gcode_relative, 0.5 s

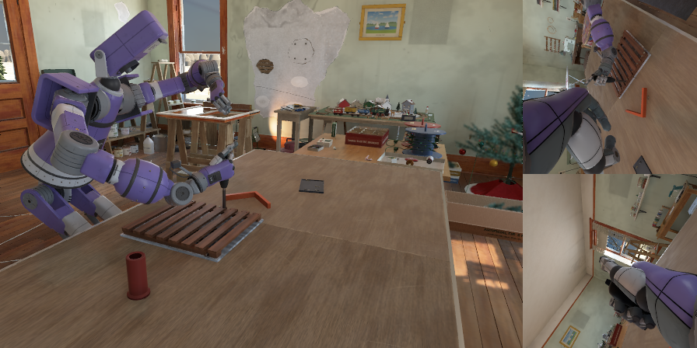R 591 -136 959, -4 94 33, 99 0 12, 0, tips 67 95 79, 21 34 77, 6 29 63, -11 28 60. L 521 159 1042, 64 7 -76, -1 100 8, 2, tips 18 -35 107, 18 -60 108, 6 -44 74, -10 -40 66. Base. Camera 903 -1244 1237, -17 94 -29, 98 18 2

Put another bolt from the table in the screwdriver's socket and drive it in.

T2 G91 G1 X0.0 Y0.0 Z0.0 A0.0 B0.0 C0.0 S2.6
